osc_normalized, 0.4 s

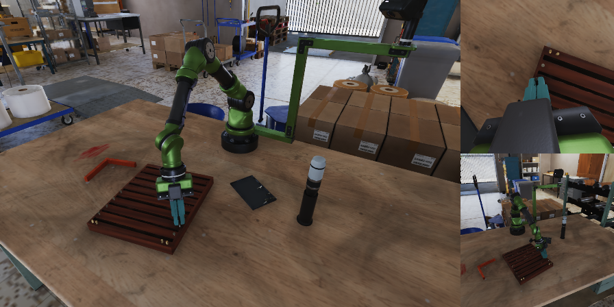R 523 92 50, 25 23 -94, 68 -73 0, 6. Camera 871 459 586, -72 -42 -54, -51 86 1

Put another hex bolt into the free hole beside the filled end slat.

[-0.003, 0.001, -0.011, 0.000, 0.000, 0.000, 1.00]
